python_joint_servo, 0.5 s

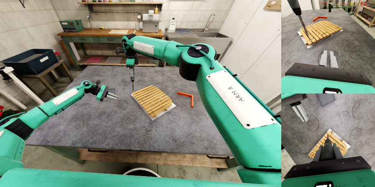R joints 104 -9 -107 41 -67 88 -38, 720 95 238, 0 0 -100, 100 -7 0, 34. L joints 51 52 -58 85 -52 65 -92, 619 222 86, 0 -89 -46, -97 10 -20, 9. Torso joints 565. Base. Camera 139 7 600, 72 4 -69, 5 -100 0
right.servo_j([1.812, -0.154, -1.860, 0.722, -1.169, 1.539, -0.666])
right.gripper.move(0.034)
left.servo_j([0.883, 0.911, -1.006, 1.491, -0.911, 1.136, -1.608])
left.gripper.move(0.009)
torso.move(0.565)
base.move(0.000, 0.000, 0.000)

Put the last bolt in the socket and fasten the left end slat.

right.servo_j([1.759, -0.167, -1.878, 0.635, -1.192, 1.521, -0.738])
right.gripper.move(0.025)
left.servo_j([1.091, 1.073, -1.144, 1.804, -1.343, 1.273, -1.574])
left.gripper.move(0.010)
